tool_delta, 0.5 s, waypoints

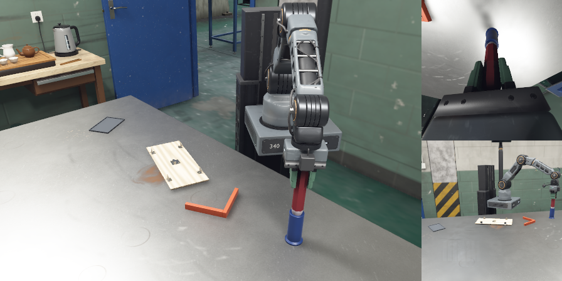R 217 523 771, -1 100 1, 100 1 -8, 28. Base. Camera 1477, -1 47 88, 100 2 0

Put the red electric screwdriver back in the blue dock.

R498500498499500500522 B500500500
